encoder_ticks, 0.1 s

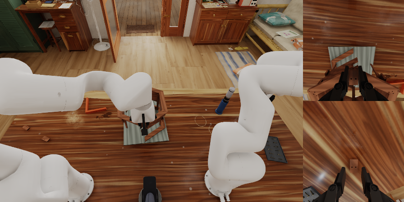R joints -3 34 -40 110 29 47 -112, 473 -677 58, 0 0 -100, 79 -61 0, 36. L joints 69 -15 -14 137 -4 58 -119, 283 21 200, -1 1 -100, -7 100 1, 21. Camera -83 -3 804, 64 -2 -77, -4 -100 0
2010,2431,1589,3303,2383,2578,769,36,2830,1876,1890,3605,2003,2712,699,21

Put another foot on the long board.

2004,2441,1598,3303,2391,2569,764,36,2830,1876,1890,3605,2004,2713,698,0
